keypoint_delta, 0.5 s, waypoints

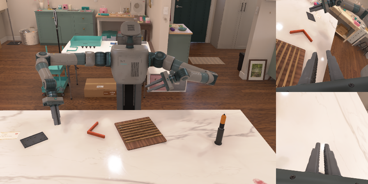R -484 885 1289, 26 76 -59, -54 -39 -75, 11. L 88 747 1532, -91 42 -3, -32 -65 69, 24. Base. Camera 1775, 1 45 89, 100 -3 0

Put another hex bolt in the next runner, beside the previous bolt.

R275600555563428468547449477 L500500500499500500499500500 B500500500
